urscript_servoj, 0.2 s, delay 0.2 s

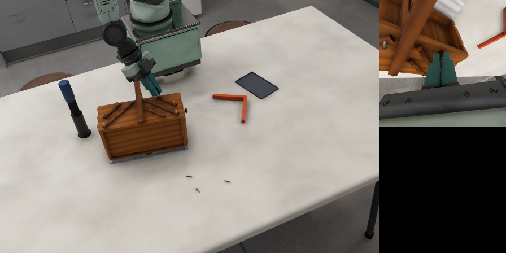R joints 54 29 22 139 64 19 -128, 334 -140 184, 34 32 -88, -53 84 11, 6. Camera 1240 -337 920, -67 22 -70, 39 92 -8
servoj([0.9429, 0.5108, 0.3755, 2.4182, 1.1139, 0.3312, -2.2375])
rq_move(240)

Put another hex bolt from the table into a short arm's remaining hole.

servoj([0.9541, 0.5275, 0.3882, 2.4181, 1.1303, 0.3158, -2.2605])
rq_move(255)
